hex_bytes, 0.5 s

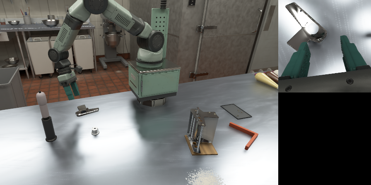R -340 459 886, 26 95 -16, -12 -14 -98, 56. Camera 579, 1 44 90, 100 -1 0

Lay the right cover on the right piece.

7E66B98D8725838C4A688
